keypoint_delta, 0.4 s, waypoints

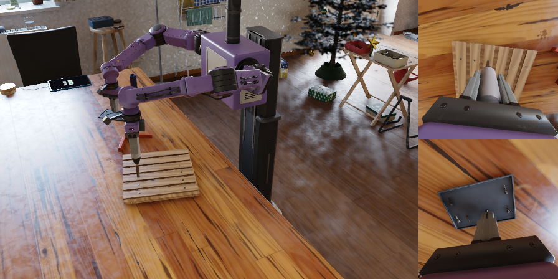R -494 962 1896, 0 100 0, -95 0 31, 2. L -284 824 1301, -1 100 0, -12 0 99, 37. Base. Camera 987, 0 52 86, 100 0 0

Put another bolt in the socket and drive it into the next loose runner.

R498500500497499501505500499 L500504499501500492498501511 B500500500
